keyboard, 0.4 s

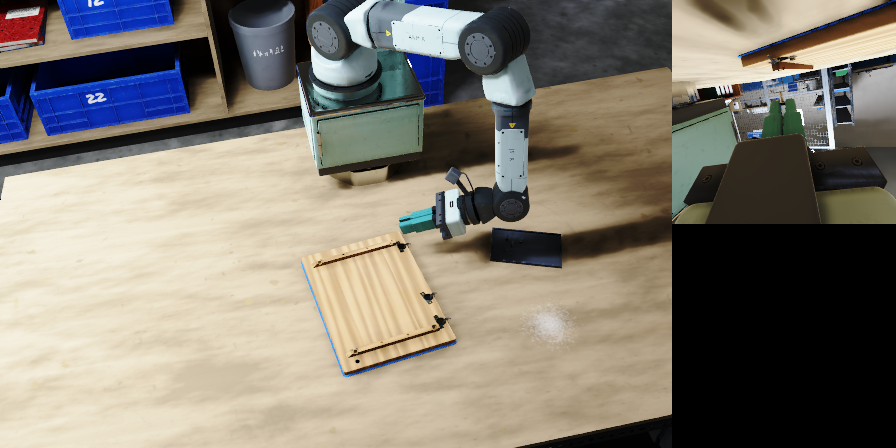R 80 1097 1070, -93 35 7, -8 -1 -100, 6. Camera 1173, -5 71 70, 100 6 0

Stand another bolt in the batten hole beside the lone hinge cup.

> a24 f20 w2 i1 j4 x6
